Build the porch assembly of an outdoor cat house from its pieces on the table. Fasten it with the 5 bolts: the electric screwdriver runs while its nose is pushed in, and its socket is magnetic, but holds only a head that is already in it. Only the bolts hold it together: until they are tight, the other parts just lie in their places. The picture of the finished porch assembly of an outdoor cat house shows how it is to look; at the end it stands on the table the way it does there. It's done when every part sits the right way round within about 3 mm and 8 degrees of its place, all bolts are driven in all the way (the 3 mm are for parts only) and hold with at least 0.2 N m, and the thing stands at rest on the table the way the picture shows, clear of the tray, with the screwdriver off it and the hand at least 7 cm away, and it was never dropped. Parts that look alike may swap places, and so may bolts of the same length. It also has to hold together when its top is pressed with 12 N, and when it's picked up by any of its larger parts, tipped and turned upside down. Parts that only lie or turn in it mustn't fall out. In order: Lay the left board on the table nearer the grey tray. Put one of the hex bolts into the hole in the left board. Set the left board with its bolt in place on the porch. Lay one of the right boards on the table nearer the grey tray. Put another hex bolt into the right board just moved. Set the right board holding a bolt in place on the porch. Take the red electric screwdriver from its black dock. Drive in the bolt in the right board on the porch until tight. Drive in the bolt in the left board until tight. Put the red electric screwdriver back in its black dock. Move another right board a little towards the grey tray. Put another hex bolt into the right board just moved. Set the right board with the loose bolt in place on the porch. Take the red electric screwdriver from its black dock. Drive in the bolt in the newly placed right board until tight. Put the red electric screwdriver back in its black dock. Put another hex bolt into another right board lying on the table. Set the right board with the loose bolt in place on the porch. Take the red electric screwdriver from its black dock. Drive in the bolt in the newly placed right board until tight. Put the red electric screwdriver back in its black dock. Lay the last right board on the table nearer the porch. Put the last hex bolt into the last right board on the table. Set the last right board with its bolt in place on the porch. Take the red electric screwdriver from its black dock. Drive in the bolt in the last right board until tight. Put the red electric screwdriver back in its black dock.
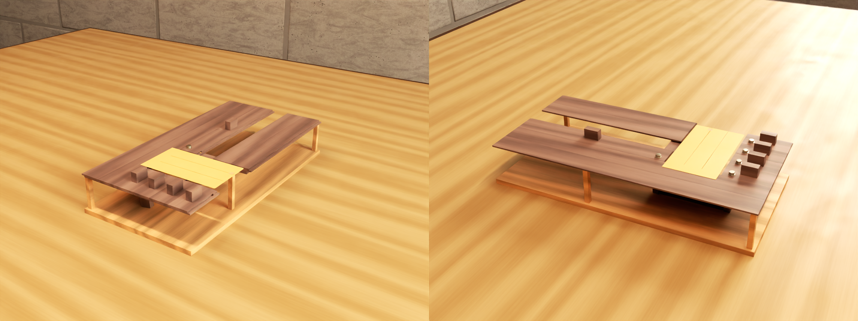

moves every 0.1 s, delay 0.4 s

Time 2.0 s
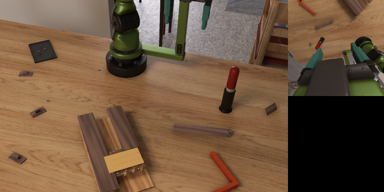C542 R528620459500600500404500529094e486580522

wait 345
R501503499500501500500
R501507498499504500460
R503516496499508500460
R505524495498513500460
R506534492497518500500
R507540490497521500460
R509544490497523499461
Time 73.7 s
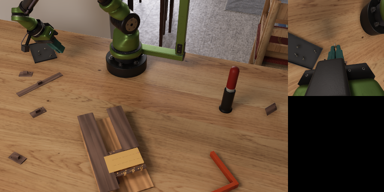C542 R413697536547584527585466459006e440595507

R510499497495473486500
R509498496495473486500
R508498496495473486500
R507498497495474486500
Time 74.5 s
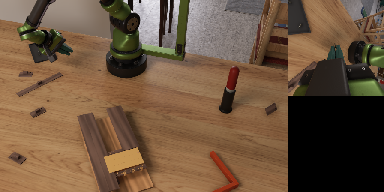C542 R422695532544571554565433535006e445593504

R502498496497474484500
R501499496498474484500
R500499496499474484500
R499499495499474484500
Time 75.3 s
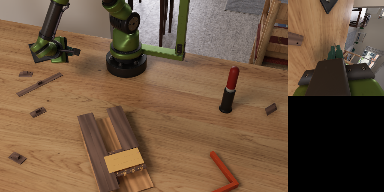C542 R425694529522560577486424563006e450593500

R497501492503474484500
R496502491503474484500
R495502489504474484500
R495503489505474484500
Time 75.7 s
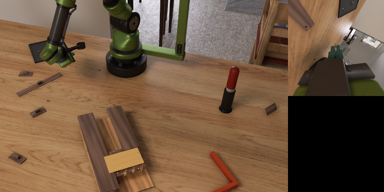C542 R424694526505556583445432549006e452593498

R495503488505474485500
R495503487506475485500
R496503485507475485500
R497503484508474486500
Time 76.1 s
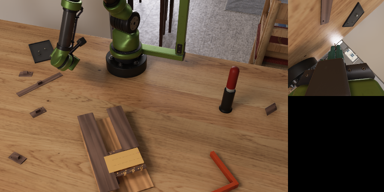C542 R422694522482552584415450513006e455593495

R497503483508474486500
R497504483509474486500
R498505484509476488500
R497508485508479489500
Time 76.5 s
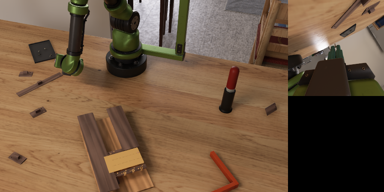C542 R420696516465550579408468480006e457594493

R497511489506483491500
R497513495503489494500
R497512499501494497500
R497510501
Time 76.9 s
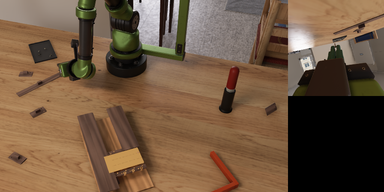C542 R419698508445549568420493441006e460595488

R498506501
R499503501500500500500
R500501500
hold
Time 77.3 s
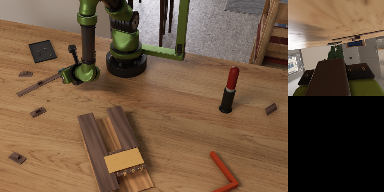C542 R417703507441550563427500432006e459598485

hold
hold
hold
hold
hold
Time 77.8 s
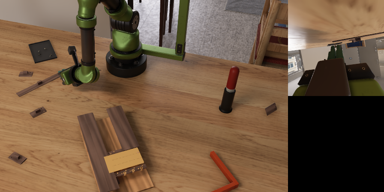C542 R417704507441550563427500432006e459599484

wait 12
R499500501
R498500502
R498500503
R497501504
R496501504
R497501504
R497501504
R497501505
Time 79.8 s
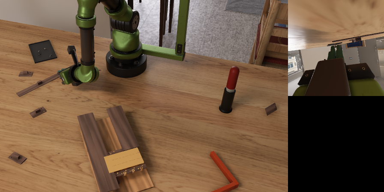C542 R417704508441550563427500432006e458599484

R497501505e494501502
R497501504
R496501504
R496500504
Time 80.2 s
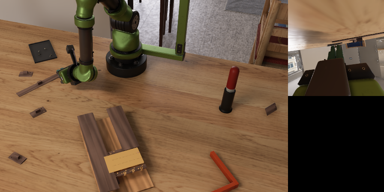C542 R415704510441550563427499432006e457599484

R497500504
R497501504
R497501504
R497501503
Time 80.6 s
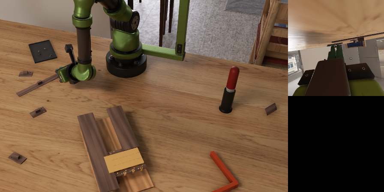C542 R413705512441550563427500432006e456599485

R497502503
R498502502
R500502501
R500502500
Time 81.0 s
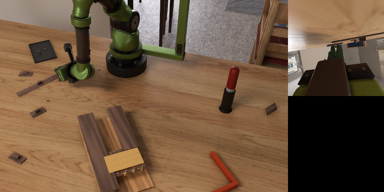C542 R412705514441550563427500432006e455600485

R500502500
R500500500
hold
hold
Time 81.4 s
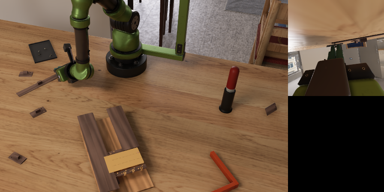C542 R412706514441550563427500432006e454600485

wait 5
R499500501
R498500501
R498500502
hold
R499501501
R500501500
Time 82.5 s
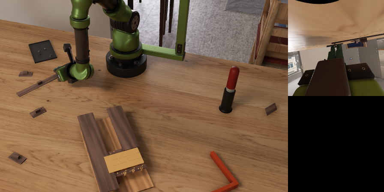C542 R411706515441550563427500432006e454600485

R500501499
R500501500
R499502501
R499501501501500501500
R500500500503500502500
R500500499504500503500
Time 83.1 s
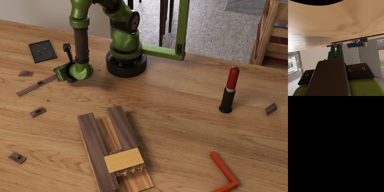C542 R411706515441550563427499432006e454601485

R500500499503500503500
R501500499503500504500
R501500499504500504500
R501500499504500503500
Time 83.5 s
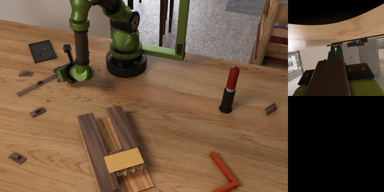C542 R411706515439546565427500432006e453603482

R501500499503500503500
R501500500503500503500
R500500500503500503500
R500499499502500502500
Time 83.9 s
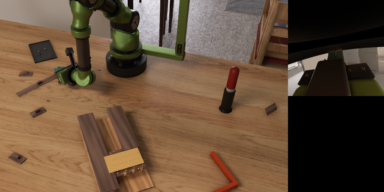C542 R411706515437540567427499432006e454606479

hold
R500500500
hold
hold
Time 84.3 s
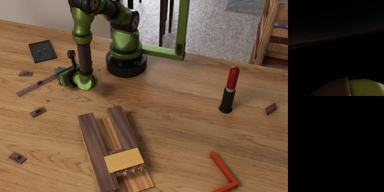C542 R411706514436534569427499432006e455609475

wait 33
R500500500500500500514
R500500500500500500506
hold
hold
hold
R500499500
R500497500
R501494499
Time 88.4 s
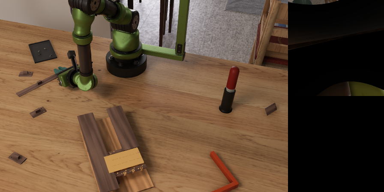C542 R411706514436534569427499432017e455609475

R502492498
R501490498499500500500
R500489498496501500516
R498489497490504501500
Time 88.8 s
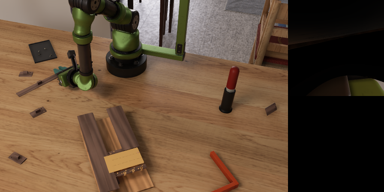C542 R411706514436534569427499432012e455609476

R496489496484507502500
R494489495479509503500
R493490496475511503500
R492493495474512502500
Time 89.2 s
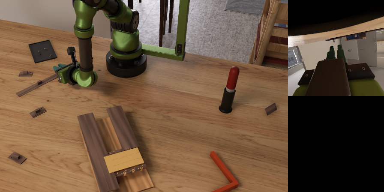C542 R412702513436536568426497432012e457604479

R491495494475514501500
R491497494475515501500
R492498494475516500500
R492499493476518499500
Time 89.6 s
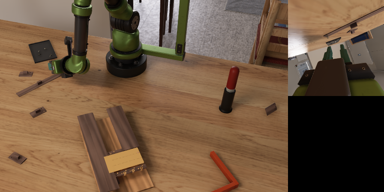C542 R409697511444556561418473450028e459590498

R492500493478519498500
R492500494479519497500
R493500494479520496500
R493501493480521495500
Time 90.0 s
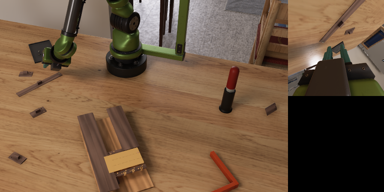C542 R405696509457577547410460483028e461585510

R493503493481521494500
R493506493482522493500
R493508493483522492500
R494510493485521492500
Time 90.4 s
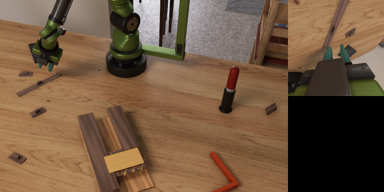C542 R402696506473591531409466522028e459584516

R495512494487519492500
R496513495491514494500
R498513497494509496500
R499510498497504498500
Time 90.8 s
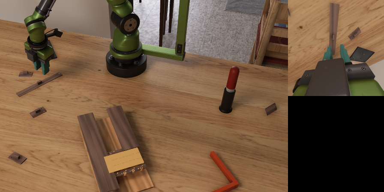C542 R399698503491599512419486557028e453586518

R500507500
R500504500
hold
hold
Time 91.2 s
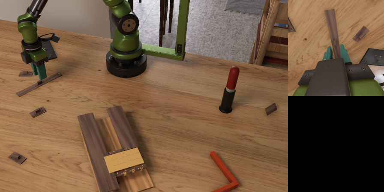C542 R398704501500600501431500572028e446589518

hold
hold
hold
hold
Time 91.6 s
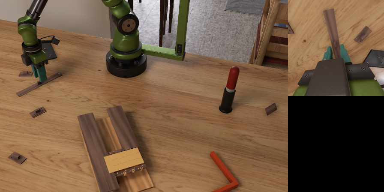C542 R398705501500600500431500572028e445589518

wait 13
R500500500500500500490
R499501499
R498502497
R496504496
R496506496
R497507497
R498508498
R499507499
R500506500
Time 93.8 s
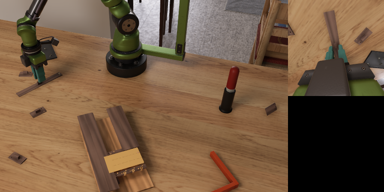C542 R397706500500600500431500572018e444590517

hold
hold
R500500500500500500482
hold
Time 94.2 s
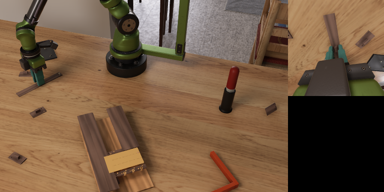C542 R396709499500600500431500572018e441591516

hold
hold
hold
hold
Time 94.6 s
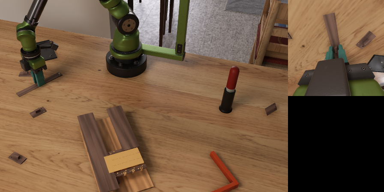C542 R396710499500600500431500572018e441592516

hold
hold
hold
hold
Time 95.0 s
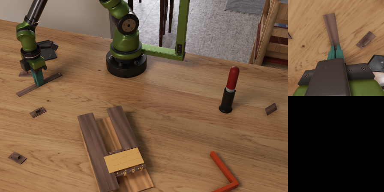C542 R396710499500600500431500572007e441592516

hold
hold
hold
hold
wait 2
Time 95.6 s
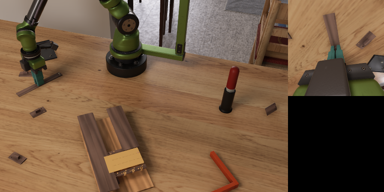C542 R396710499500600500431500572007e441592516

hold
hold
hold
hold
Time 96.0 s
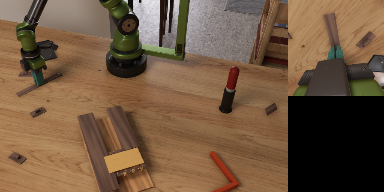C542 R396710499500600500431500572007e441592516

hold
hold
hold
hold
